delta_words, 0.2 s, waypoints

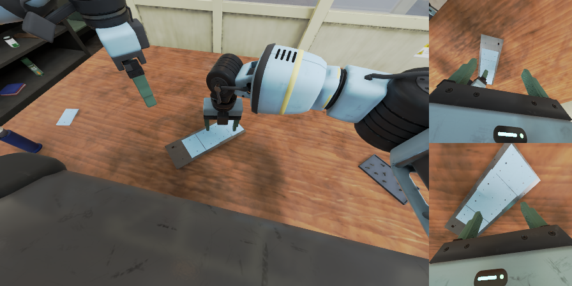R 23 405 317, -1 100 8, 100 1 -1, 84. L -165 210 280, 0 100 0, -54 0 84, 98. Base. Camera 1241, 0 85 53, 100 0 0

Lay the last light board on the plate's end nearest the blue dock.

R right 0 L right 0 B500504500
